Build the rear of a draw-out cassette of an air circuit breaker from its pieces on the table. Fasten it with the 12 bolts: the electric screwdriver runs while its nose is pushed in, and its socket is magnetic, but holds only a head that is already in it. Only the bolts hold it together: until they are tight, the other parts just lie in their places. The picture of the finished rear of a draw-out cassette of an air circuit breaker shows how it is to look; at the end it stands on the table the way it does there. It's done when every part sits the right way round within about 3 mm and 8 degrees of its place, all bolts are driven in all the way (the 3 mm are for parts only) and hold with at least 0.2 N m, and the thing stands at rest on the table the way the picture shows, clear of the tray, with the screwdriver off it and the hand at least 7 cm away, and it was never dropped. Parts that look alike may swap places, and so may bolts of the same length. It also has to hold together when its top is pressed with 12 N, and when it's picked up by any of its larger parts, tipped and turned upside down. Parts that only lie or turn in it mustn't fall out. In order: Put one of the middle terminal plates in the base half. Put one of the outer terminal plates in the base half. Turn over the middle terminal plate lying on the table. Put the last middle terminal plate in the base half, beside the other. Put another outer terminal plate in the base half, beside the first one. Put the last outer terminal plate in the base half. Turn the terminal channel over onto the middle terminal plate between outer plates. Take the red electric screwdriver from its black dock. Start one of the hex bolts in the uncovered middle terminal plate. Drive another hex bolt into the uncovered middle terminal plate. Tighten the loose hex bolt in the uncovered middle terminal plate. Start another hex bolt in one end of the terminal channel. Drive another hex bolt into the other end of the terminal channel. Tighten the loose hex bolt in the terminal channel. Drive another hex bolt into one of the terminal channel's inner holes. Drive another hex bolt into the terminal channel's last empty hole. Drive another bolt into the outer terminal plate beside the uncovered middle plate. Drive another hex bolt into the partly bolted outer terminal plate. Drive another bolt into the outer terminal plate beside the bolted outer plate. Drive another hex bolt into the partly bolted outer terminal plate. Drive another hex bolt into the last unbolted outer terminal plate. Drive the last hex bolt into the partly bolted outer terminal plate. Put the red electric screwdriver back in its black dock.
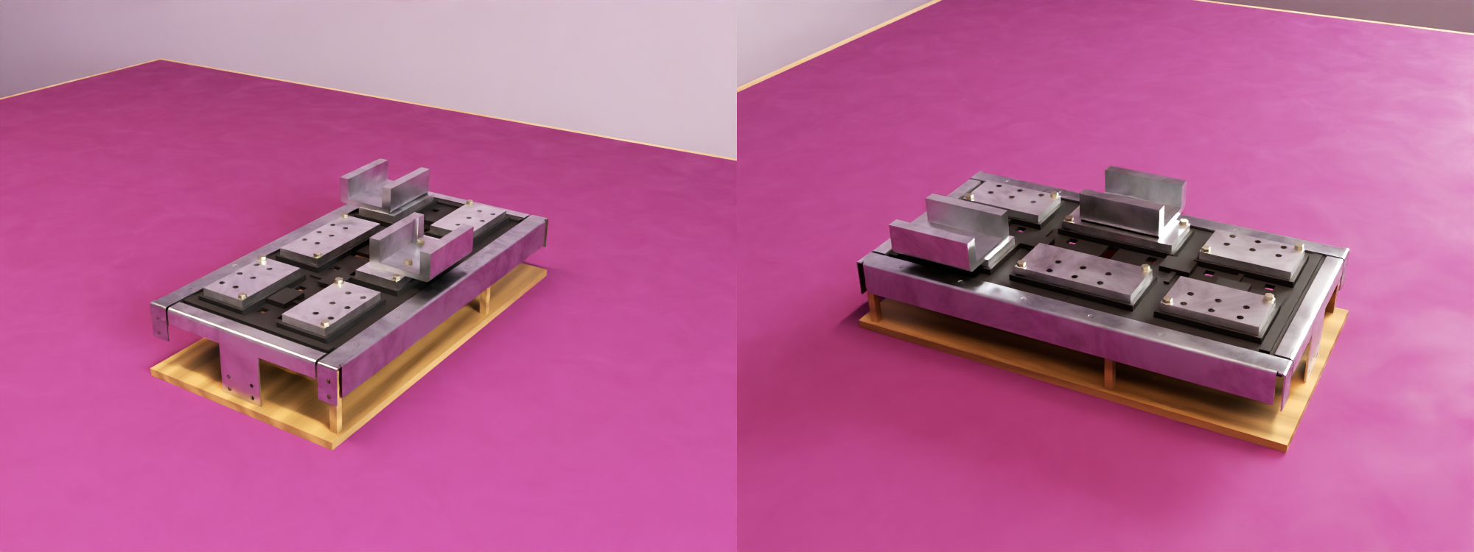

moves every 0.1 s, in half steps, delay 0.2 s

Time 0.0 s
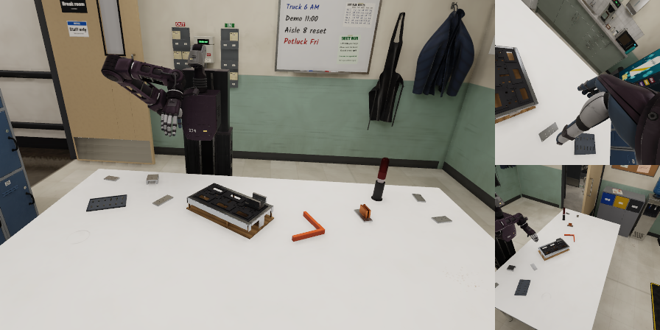C524 R431593528499600499491499400081t513490603i518589604m503590605r489590602l476588586e367542565

R502500501
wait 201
R502494500
R502486500e500486500
R502474501e500474500
R502464501e500460498
R502454501e500454500
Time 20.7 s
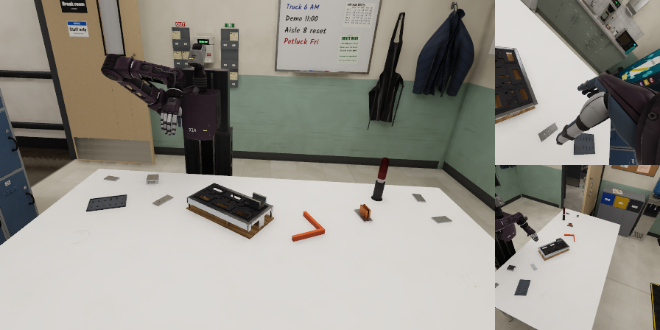C524 R431591527499600499491499400081t513490603i518589604m503590605r489590602l476588586e367541565

R502444501e500444500
R502436501e500436500
R502430501e500428498
R502426501e499420494
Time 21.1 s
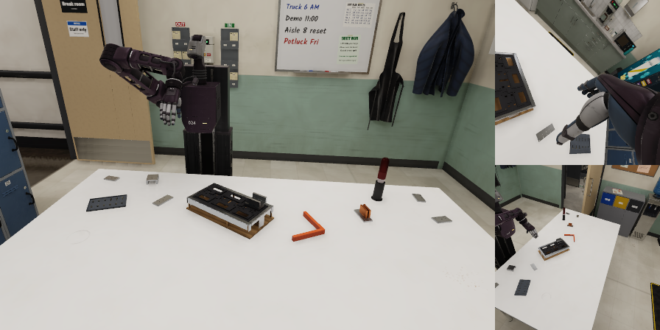C524 R431581527499600499491499400081t513490603i518589604m503590605r489590602l476588586e367532565

R502422501e497414488
R502422500e496408484
R502424500e495404479
R500430502e494402473
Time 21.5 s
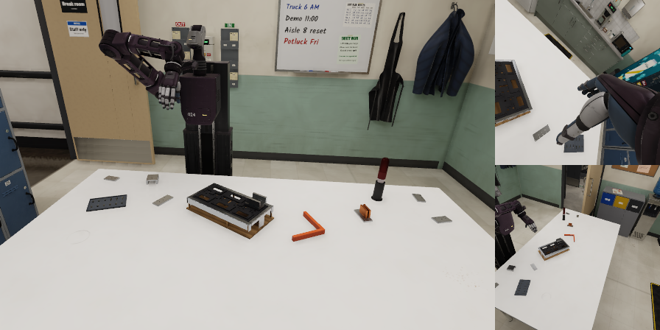C524 R431566528498600499491499400081t513490603i518589604m503590605r489590602l476588586e367520567

R500434502e491402469
R500440502e490404465
R502452501e491410461
R502462501e491418461
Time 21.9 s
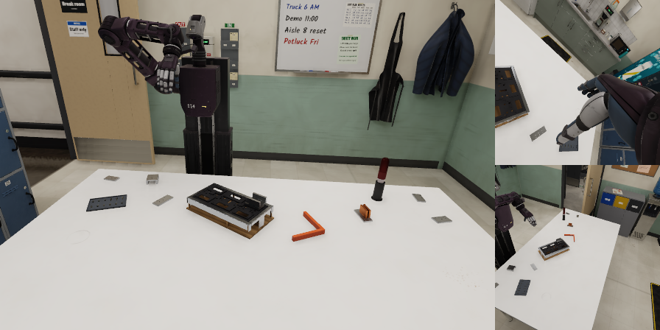C524 R431552527498600499491499400081t513490603i518589604m503590605r489590602l476588586e368507569

R500472500e489428462
R500482500e489444463
Re490460467
Re494472473
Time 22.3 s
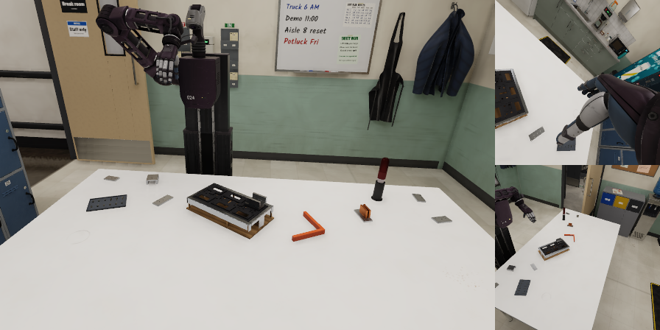C524 R431545527498600499491499400081t513490603i518589604m503590605r489590602l476588586e368498569

hold
hold
hold
hold
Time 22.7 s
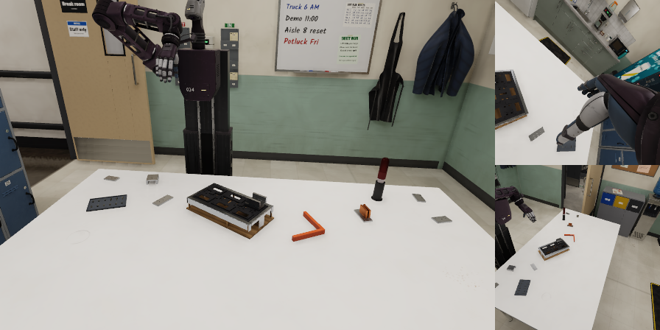C524 R431544527499600499491499400081t513490603i518589604m503590605r489590602l476588586e367493565

R502498501
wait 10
R502498501500500498500
R502494501499500494500e494492508
R502488500500500490500
R500484500499500486500e480492521
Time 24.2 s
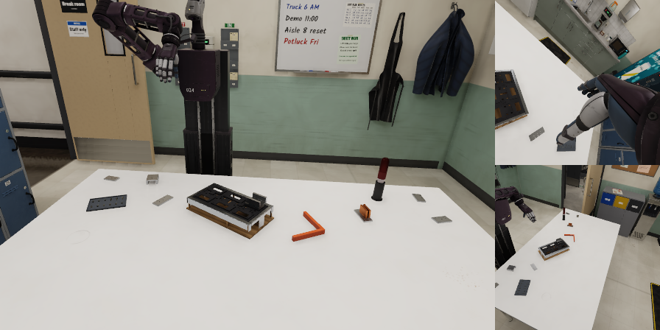C524 R431544527499600499491499400081t513490603i518589604m503590605r489590602l476588586e366493565

R498480500499500480500e472496531
R499474502498500474500e466496539
R499468504497500470500
R499466502497500468500
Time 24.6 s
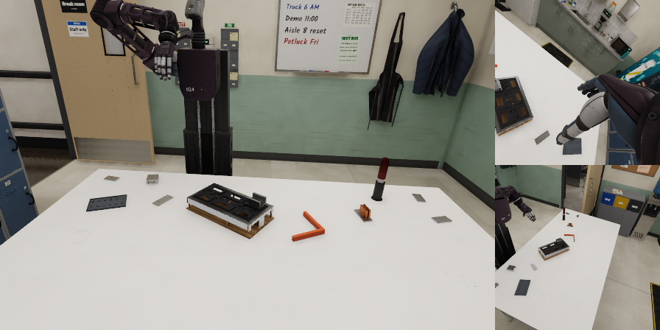C524 R431541527509600499491499400081t513490603i518589604m503590605r489590602l476588586e363492569

R500468500497500468500
R500472500498500467500
R500476500497500472500
R500480500499500478500
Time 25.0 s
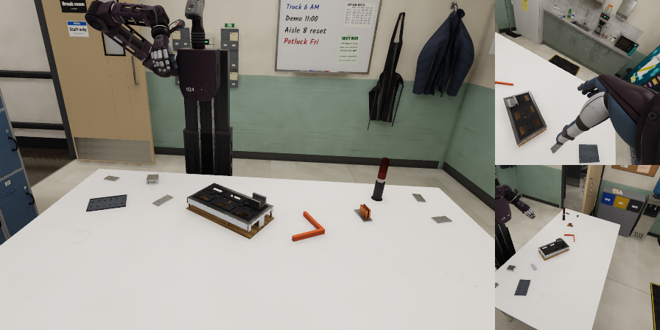C524 R431535527531595497491499400081t513490603i518589604m503590605r489590602l476588586e354495575

R500484502498500484500
R502490501500500490500
R504494501499500494500
hold
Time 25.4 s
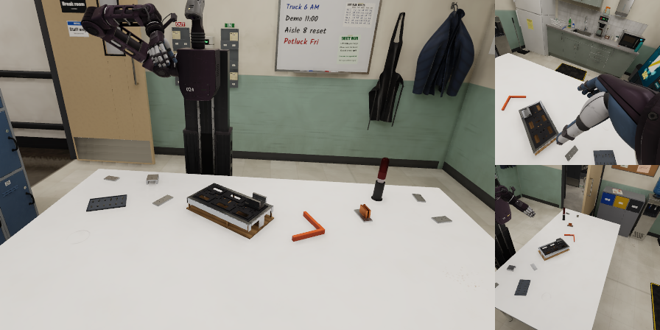C524 R431530527546588496491500400081t513490603i518589604m503590605r489590602l476588586e349500577

hold
R502500501
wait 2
Rm500499500
Ri498500500m500487500r500493501l500499501
Ri497500500m500460488r500468497l501483506
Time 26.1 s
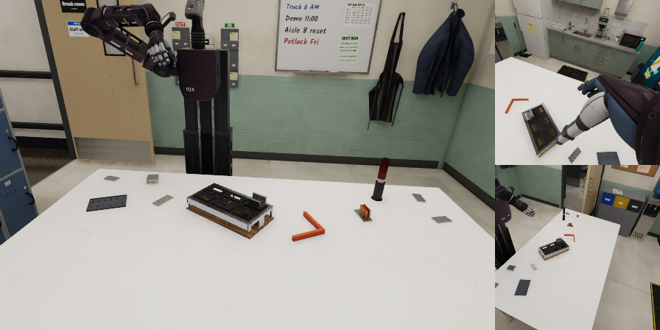C524 R431530528549587495491500400081t513490603i518589604m503590605r489590602l476588586e348500577

Ri496500500m501454471r501447475l505457499
Ri497500500m502466461r502456458l506448476
Rm502486470r501479463l504466460
Rr500498480
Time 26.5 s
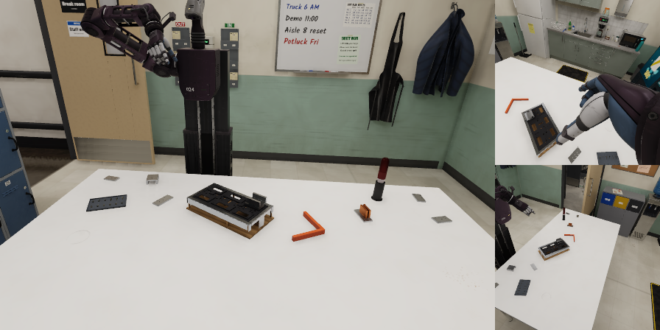C524 R431530528549587495491500400064t513490603i514589604m504544585r491544588l480554590e348500577

Rr500500492l500501485
Rr501500496l500501496
Rr501499497
Rl500500499
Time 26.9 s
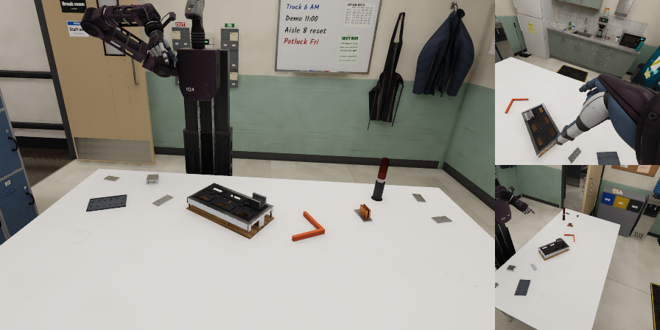C524 R431530528549587495491500400061t513489603i513589604m506537563r491534558l482533551e348500577

Rt500503501i500497501r500500499
R500508500t500509500i499490499
R498518500500500502500t500511496i500489496
R492532500501500506500t500512491i500487487
R485546499500498508500t500512487i500490488
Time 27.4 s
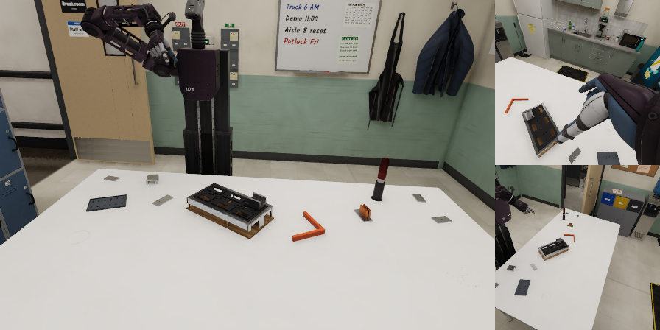C524 R431530527549587495491500400054t513493604i513584605m506537563r492534555l482533550e348501577

R481566498500498510500t500509497i500496499
R479580497500498510500t500512497i501490498m500500497r500500498l501500498
R479594497501498512500t501517496i503483494
R479598497501498514500t501518494i503481491m500500497r500500497l501500498e490536484
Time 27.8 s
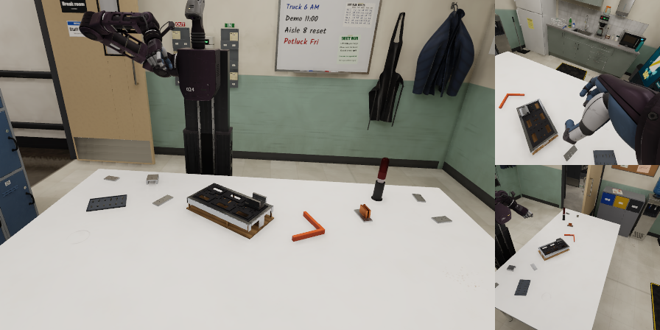C524 R427539527545589496492499400031t513509594i513570594m506537563r492534555l482533550e346504576

R478600495499498515500t500494498i499504499m500500502r500500502l500500501
R474602496499498515500t499486500i497515503r500500502
R473604498501498514500t499486500i498515503
R473602500501498514500l500500501e494546483
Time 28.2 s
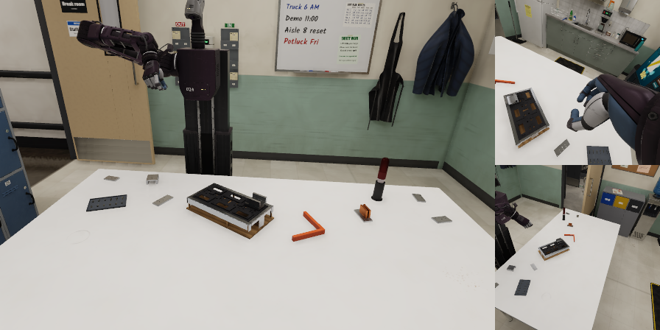C524 R422559526536593497493499400008t514524591i515554589m506537560r492534553l482533548e344512573

R477598499499500515500
R482596500499498515500
R479596499499498515500
R474600496501498514500e501552485
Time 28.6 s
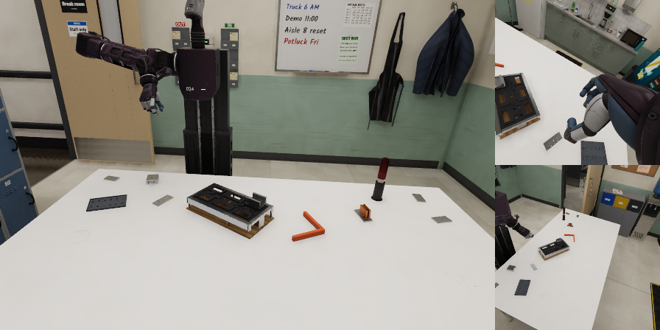C524 R416580525527596497495499400030t513510591i513568592m506537562r492534555l482533550e342522569

R472600496501500514500
R473600500499498515500
R475596500499498515500e501570494
R477594497499498515500
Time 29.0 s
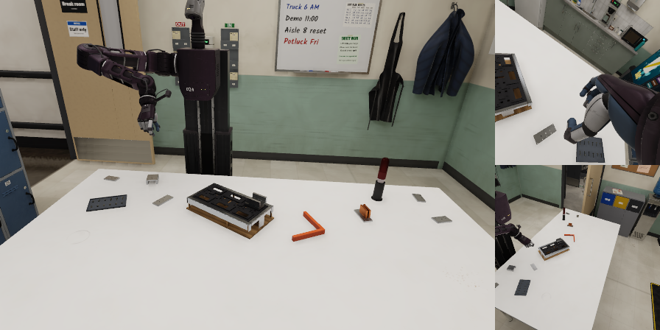C524 R411600525518598498496499400030t513510591i513569592m506537562r492534555l482533550e342533565

R476594493499498515500
R474596494499498515500e506568501
R474600494501498514500
R474602494501498514500
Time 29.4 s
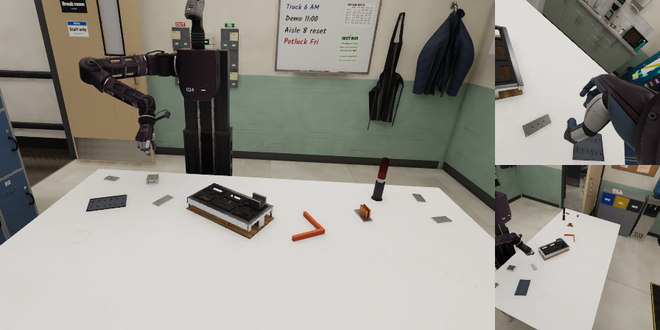C524 R405620524508600498498499400030t513510591i513569592m506537562r492534555l482533550e343546564

R476598493499498515500
R476588495499498513500
R479578497498498511500
R481566498500500510500e514544507
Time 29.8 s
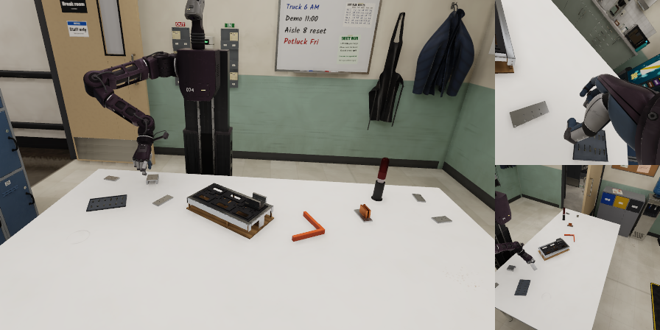C524 R399641522498600499500499400030t513510591i513569592m506537562r492534555l482533550e346559563

R487550499500500508500
R492532500
R496516501499500502500
hold
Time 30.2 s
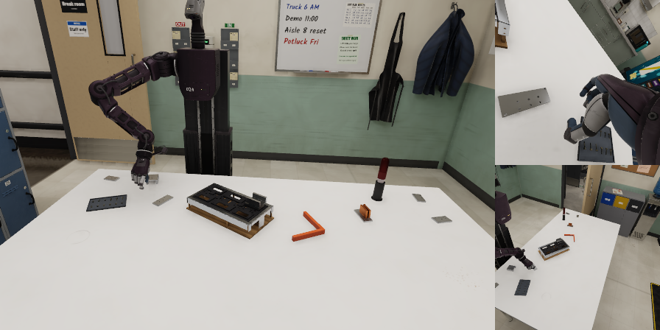C524 R395655522491600499500499400030t513510591i513569592m506537562r492534555l482533550e349568564

hold
hold
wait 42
R504500501500496500500
R506500501500492500500
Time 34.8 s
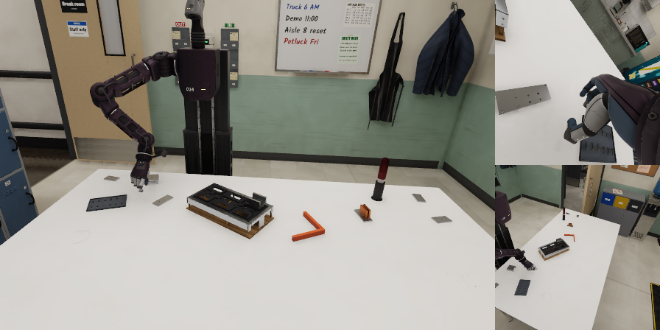C524 R394657522490599499500499400030t513510591i513569592m506537562r492534555l482533550e350569564

R506500499500486500500
R508500498500482500500
R510500498500476500500
R511498495500470500500
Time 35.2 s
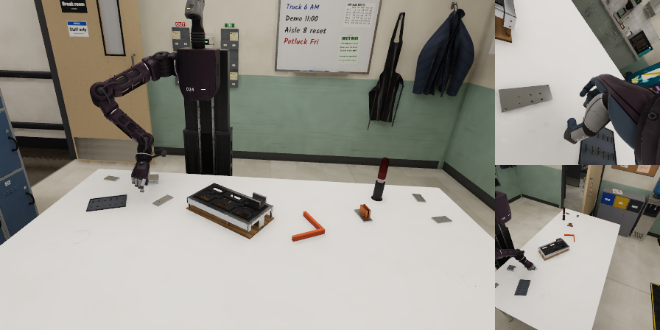C524 R395657521490599498507499400030t513510591i513569592m506537562r492534555l482533550e349569564

R511498495500466500500e493494506
R513498495500464500500
R513500495500464500500
R513500493500462500500
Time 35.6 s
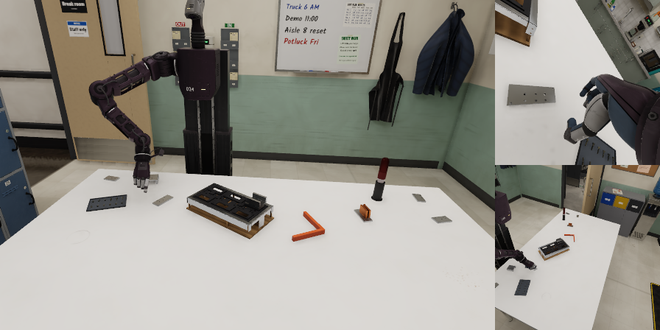C524 R397657520491599496528499404030t513510591i513569592m506537562r492534555l482533550e349568564

R513500495500464500500
R513500495500468500500
R511500495500474500500
R509500496500478500500
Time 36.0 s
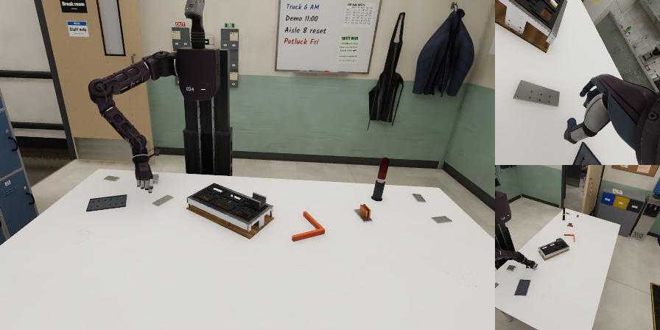C524 R400657519492599494552499414030t513510591i513569592m506537562r492534555l482533550e349566563

R506498499500484500500
R504498499500488500500
hold
R502500501
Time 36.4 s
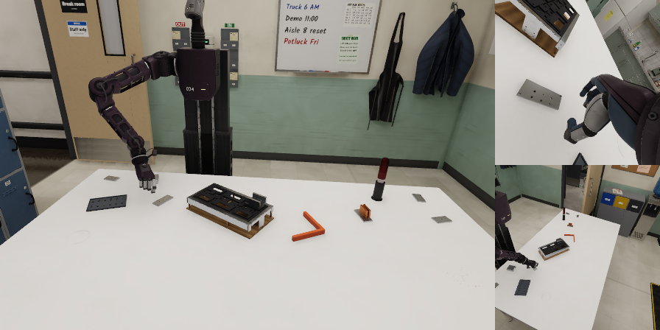C524 R401657518493599493563499423030t513510591i513569592m506537562r492534555l482533550e350564561

hold
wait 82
R504500501500498498500
R508502500501498496500
R514506499503496493500
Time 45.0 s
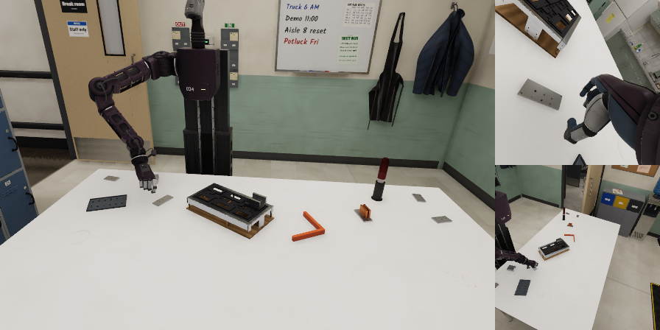C524 R401657518493600493565499424030t513510591i513569592m506537562r492534555l482533550e350564561

R521508495505492488500
R527512494506488482500
R530516495509486479500
R529520501515484478500
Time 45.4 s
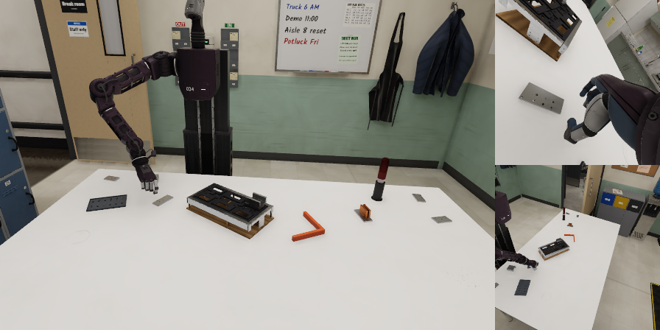C524 R404658518498600494567497426030t513510591i513569592m506537562r492534555l482533550e351565561

R529522508519482477500
R524524515522482480500
R517522521525482484500
R510518524526482488500
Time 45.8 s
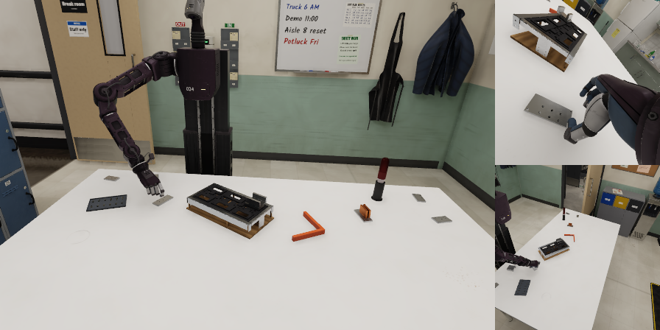C524 R410662518514599505574493433030t513510591i513569592m506537562r492534555l482533550e355570559

R506514525522486491500
R505514521519490495500
R504514518514492497500
R502516510
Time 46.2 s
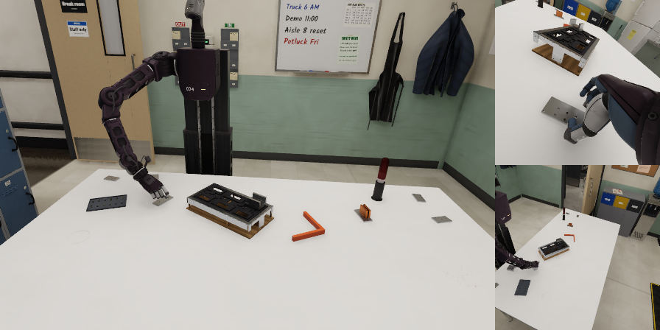C524 R413666523522595524581496442030t513510591i513569592m506537562r492534555l482533550e362572555

R503520505502498500500
R503516503
R503508503
hold
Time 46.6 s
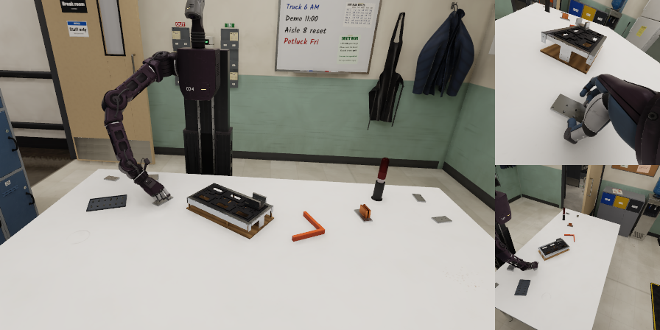C524 R413670525522593530583498444030t513510591i513569592m506537562r492534555l482533550e365576554

hold
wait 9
R502502500
R502504500
R502504500
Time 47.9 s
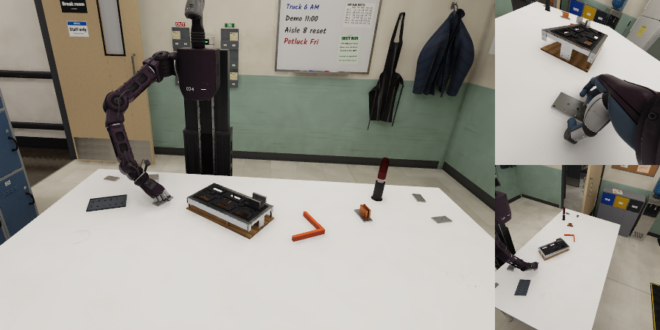C524 R413671525522593530583498444030t513510591i513569592m506537562r492534555l482533550e366576554

R500504500500500502500
R500506500
R500506500
R502506501
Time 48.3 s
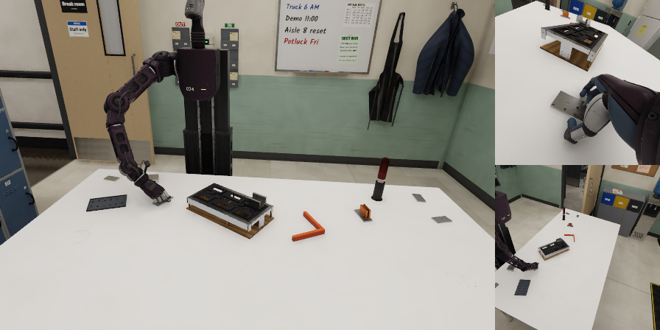C524 R413672525521593531583499445030t513510591i513569592m506537562r492534555l482533550e367577554

R502504501
R502500501
hold
hold
hold
